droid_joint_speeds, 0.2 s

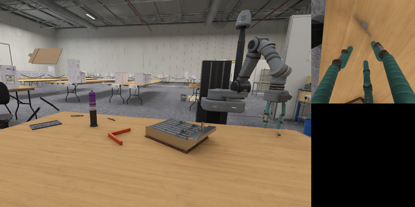R joints -64 45 14 127 -12 45 33, 389 230 825, 0 -1 -100, 43 90 -1, 62. Torso joints 634. Base. Camera 1293 -252 1086, -96 -19 -19, -19 98 2

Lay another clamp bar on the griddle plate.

[-0.43, -0.09, 0.28, -0.36, -0.02, 0.10, 0.68, 0.52, -0.001, 0.000, 0.000, 0.00]
